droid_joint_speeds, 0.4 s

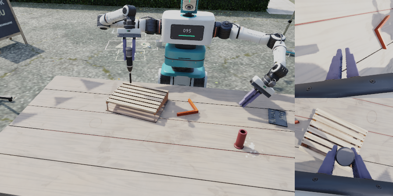R joints 114 77 -81 127 -81 98 -133, 393 -318 292, 35 3 -94, 6 -100 -1, 36. L joints 67 78 -78 90 -61 69 -2, 446 350 80, 9 -56 -82, -12 -83 55, 10. Torso joints 312. Base. Camera 1634 -20 875, -82 -13 -56, -15 99 0

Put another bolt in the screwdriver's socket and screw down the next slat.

[-0.12, 0.47, 0.03, -0.12, -0.11, 0.01, -0.51, 0.84, 0.14, 0.05, -0.01, -0.16, -0.49, 0.23, 1.11, 0.92, 0.000, 0.000, 0.000, 0.000]
